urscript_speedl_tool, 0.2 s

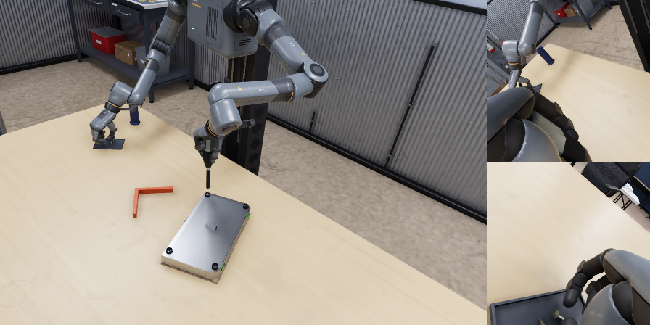R -504 834 1260, -1 100 -2, -67 -2 -74, 2, tips 17 33 107, 25 60 109, 6 43 74, -13 40 66. L -51 642 938, 0 100 1, 55 0 -83, 24, tips 18 -28 123, 25 -68 124, 6 -70 124, -14 -43 57. Base. Camera 848, 5 57 82, 100 -9 0

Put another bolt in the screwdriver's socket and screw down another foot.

speedl(in_tool([-0.001, 0.001, 0.019, 0.00, 0.00, 0.00]), a=5) # right
rq_move(248) # right
set_thumb([0.000, 0.000, 0.000]) # right
set_index([0.000, 0.000, 0.000]) # right
set_middle([0.000, 0.000, 0.000]) # right
set_ring([0.000, 0.000, 0.000]) # right
speedl(in_tool([0.000, 0.000, 0.000, 0.00, 0.00, 0.00]), a=5) # left
rq_move(230) # left
set_thumb([0.000, 0.000, 0.000]) # left
set_index([0.000, 0.000, 0.000]) # left
set_middle([0.000, 0.000, 0.000]) # left
set_ring([0.000, 0.000, 0.000]) # left
set_base([0.000, 0.000, 0.00])
